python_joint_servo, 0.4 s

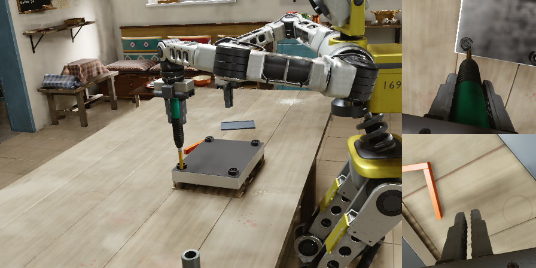R joints 112 65 -122 102 97 -78 -122, 430 -351 152, 0 0 -100, -42 -91 0, 7. L joints 104 16 -101 68 -75 89 -56, 534 79 236, 0 0 -100, -96 28 0, 31. Torso joints 385. Base. Camera 217 1303 647, 19 -92 -34, -98 -17 -7
right.servo_j([1.961, 1.142, -2.124, 1.772, 1.687, -1.353, -2.131])
right.gripper.move(0.007)
left.servo_j([1.812, 0.284, -1.755, 1.181, -1.316, 1.555, -0.977])
left.gripper.move(0.031)
torso.move(0.385)
base.move(0.000, 0.000, 0.000)

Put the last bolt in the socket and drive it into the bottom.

right.servo_j([1.961, 1.143, -2.124, 1.773, 1.687, -1.353, -2.131])
right.gripper.move(0.009)
left.servo_j([1.809, 0.284, -1.756, 1.181, -1.318, 1.552, -0.976])
left.gripper.move(0.000)
